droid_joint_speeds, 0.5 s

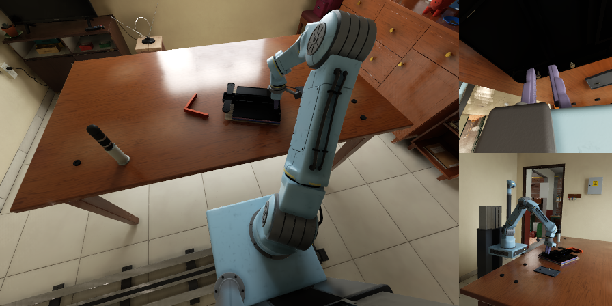R joints 30 40 18 95 -43 61 -69, 558 -194 60, -10 -14 -99, 81 -58 0, 20. Torso joints 408. Base. Camera 8 168 622, 52 -13 -84, -24 -97 0

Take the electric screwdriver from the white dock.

[0.00, 0.00, 0.00, 0.00, 0.00, 0.00, 0.00, 0.84, 0.000, 0.000, 0.000, 0.000]
